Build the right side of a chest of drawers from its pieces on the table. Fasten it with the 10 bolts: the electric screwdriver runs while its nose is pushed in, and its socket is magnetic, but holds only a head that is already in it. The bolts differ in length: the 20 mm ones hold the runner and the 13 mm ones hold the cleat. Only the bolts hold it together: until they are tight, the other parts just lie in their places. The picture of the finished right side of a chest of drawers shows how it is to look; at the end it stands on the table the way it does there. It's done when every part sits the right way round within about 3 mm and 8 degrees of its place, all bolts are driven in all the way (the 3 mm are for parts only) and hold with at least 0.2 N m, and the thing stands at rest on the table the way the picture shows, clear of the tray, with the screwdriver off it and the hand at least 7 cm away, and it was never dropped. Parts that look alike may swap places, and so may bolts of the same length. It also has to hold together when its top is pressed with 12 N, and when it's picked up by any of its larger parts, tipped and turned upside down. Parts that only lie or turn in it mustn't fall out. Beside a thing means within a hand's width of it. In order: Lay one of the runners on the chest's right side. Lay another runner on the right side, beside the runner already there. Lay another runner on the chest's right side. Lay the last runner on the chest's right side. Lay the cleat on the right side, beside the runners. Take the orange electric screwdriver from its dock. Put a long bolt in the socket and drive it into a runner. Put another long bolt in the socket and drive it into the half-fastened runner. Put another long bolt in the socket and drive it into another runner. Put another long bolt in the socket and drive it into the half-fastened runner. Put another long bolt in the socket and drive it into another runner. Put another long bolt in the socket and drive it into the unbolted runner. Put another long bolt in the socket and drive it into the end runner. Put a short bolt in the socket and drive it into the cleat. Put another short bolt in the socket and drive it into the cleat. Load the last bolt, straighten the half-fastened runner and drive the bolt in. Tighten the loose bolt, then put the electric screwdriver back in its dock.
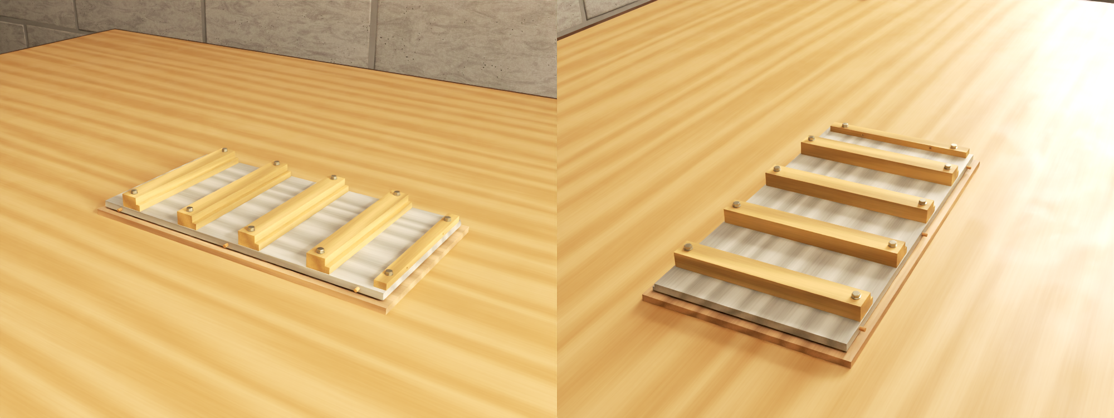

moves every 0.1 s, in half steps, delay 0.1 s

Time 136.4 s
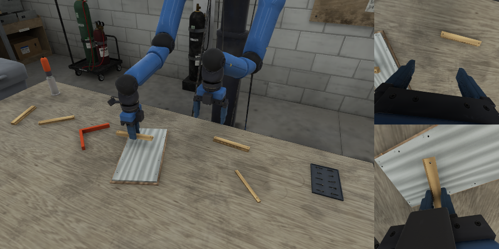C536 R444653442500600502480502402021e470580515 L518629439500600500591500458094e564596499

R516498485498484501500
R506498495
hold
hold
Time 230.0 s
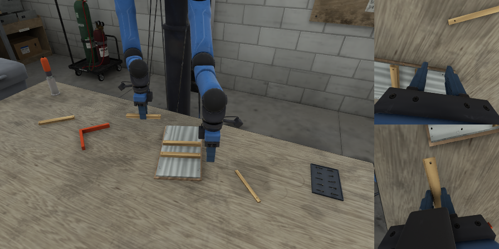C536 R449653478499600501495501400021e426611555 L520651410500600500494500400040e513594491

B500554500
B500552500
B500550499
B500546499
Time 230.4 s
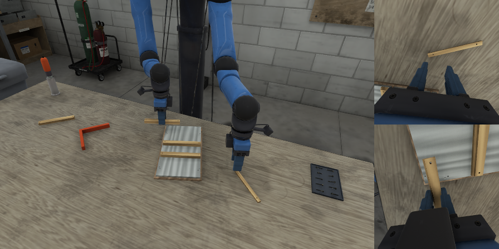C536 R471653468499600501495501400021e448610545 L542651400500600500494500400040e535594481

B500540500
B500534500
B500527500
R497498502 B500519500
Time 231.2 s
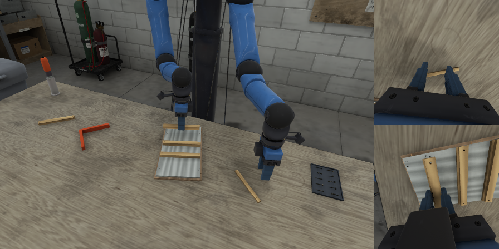C536 R490653459499600501495501400021e470610535 L561651391500600500494500400040e557594471

hold
hold
hold
hold
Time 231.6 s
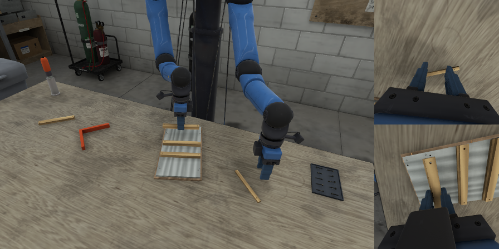C536 R490653459499600501495501400021e469611535 L561651391500600500494500400040e556594471

hold
hold
hold
hold
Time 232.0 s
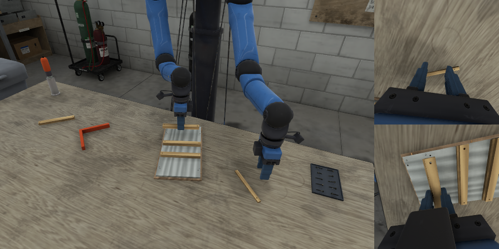C536 R490653459499600501495501400021e469611535 L560651391500600500494500400040e557594471

hold
hold
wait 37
R501500502
R504506502
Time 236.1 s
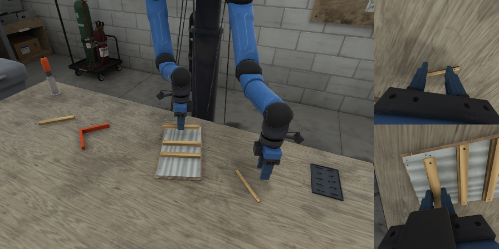C536 R490653459499600501495501400021e469611535 L561651391500600500494500400040e557594471

R507514502
R510524503
R510532503
R506530501
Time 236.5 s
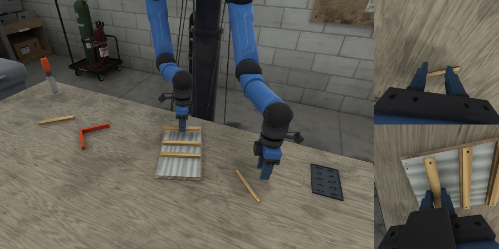C536 R492657459499600501495501400021e470611535 L561651391500600500494500400040e557594471

R503522500
R501514502
R501508502
R500506500
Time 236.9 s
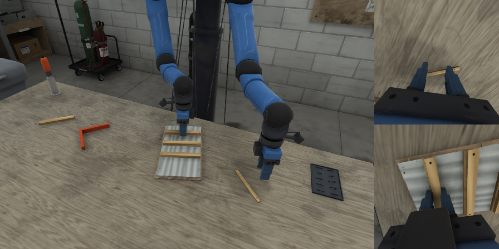C536 R492662460499600501495501400021e470611536 L561651391500600500494500400040e557594471

R500504500
R500504500
hold
hold
R500504500
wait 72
R500502500
hold
R500500500
hold
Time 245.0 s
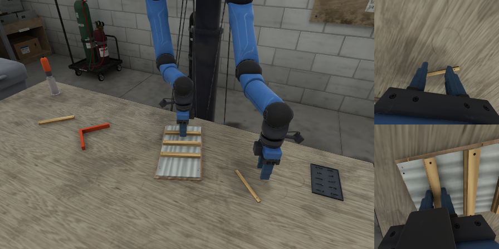C536 R492662460499600501495501400021e470611536 L561651391500600500494500400040e557594471

R500500500500500500519
hold
hold
hold
hold
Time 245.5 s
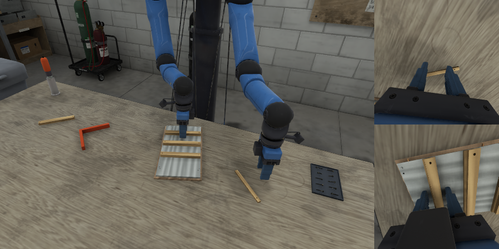C536 R492662460499600501495501400040e470611536 L561651391500600500494500400040e557594471

hold
R500496500
R500490500
R497482500
R491470502
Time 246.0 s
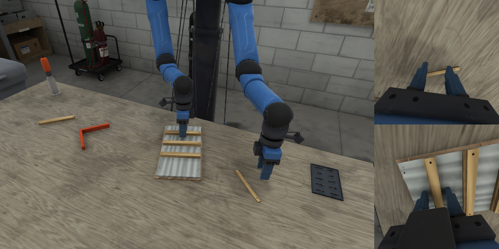C536 R492661460499600501495501400040e470611536 L561651391500600500494500400040e557594471

R482460504500498500500
R462460507500496500500
R440466511500496500524
R419480513500494500500
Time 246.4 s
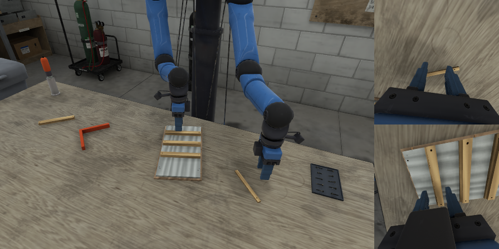C536 R486653461499600500497500400040e468612536 L561651391500600500494500400040e557594471

R406494516500492500500
R400500515498494501500
R397504515498494501500
R399502513498492501500
